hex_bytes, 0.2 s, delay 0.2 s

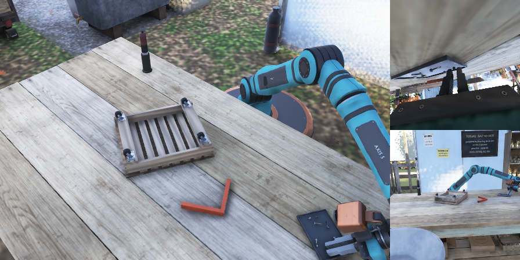R 357 868 459, -80 59 6, -8 0 -100, 10. Base. Camera 889, -1 68 73, 100 1 0

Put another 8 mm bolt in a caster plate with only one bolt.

80A802806800800800E84800800800
